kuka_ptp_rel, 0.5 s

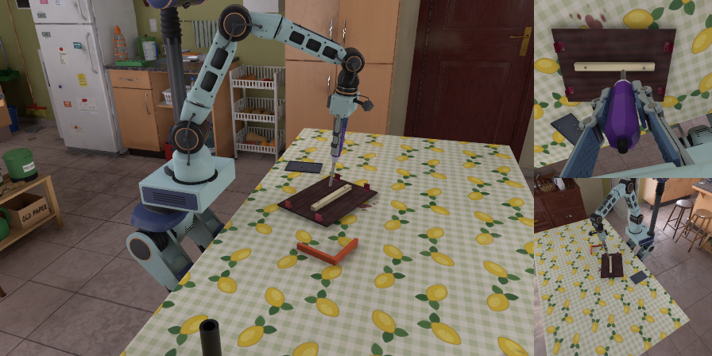R joints -16 21 5 94 3 70 29, 463 180 225, -11 5 -99, -16 -99 -3, 28. Torso joints 279. Base. Camera 677 -1083 726, -31 85 -43, 94 33 -3

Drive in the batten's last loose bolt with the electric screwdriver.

PTP_REL {A1 0.07, A2 -9.82, A3 -1.05, A4 17.20, A5 -3.64, A6 -13.12, A7 0.21}
GRIP(1.5)
